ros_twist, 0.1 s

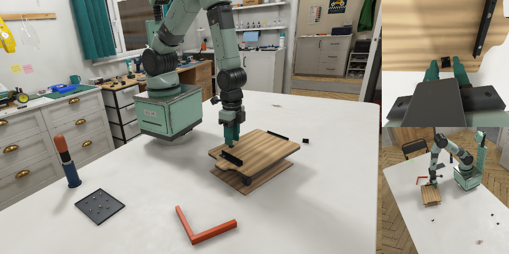R 366 -86 116, 0 0 -100, -10 -99 0, 32. Camera 717 -763 517, -57 71 -41, 80 59 -8

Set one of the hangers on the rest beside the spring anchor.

twist: {linear: {x: 0.000, y: 0.000, z: -0.031}, angular: {x: 0.00, y: 0.00, z: 0.00}}
gripper: {position: 0.032}
